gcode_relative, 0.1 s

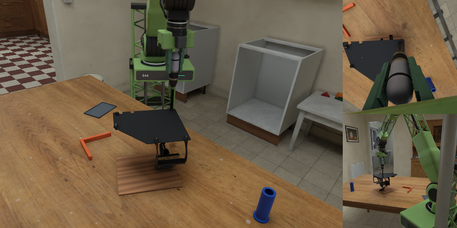R 746 1 348, 0 0 -100, -30 96 0, 32. Base. Camera 1568 -140 643, -86 15 -48, 14 99 5

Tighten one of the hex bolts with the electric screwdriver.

G91 G1 X0.0 Y0.0 Z0.0 A0.0 B0.0 C0.0 S0.0
